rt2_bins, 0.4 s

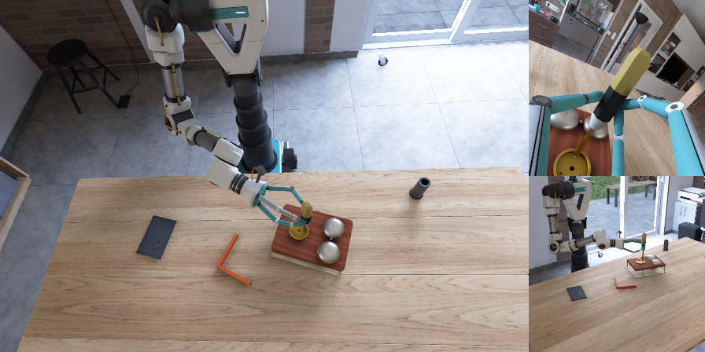R 577 202 970, 50 86 -10, 87 -50 3, 17, tips 0 -27 199, 4 7 195, -6 7 196. Base. Camera 908 167 1808, -49 -9 -86, -2 100 -9

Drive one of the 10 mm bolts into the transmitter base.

0 128 128 126 128 128 128 226 128 128 128 128 128 128 128 128 128 128 128 128
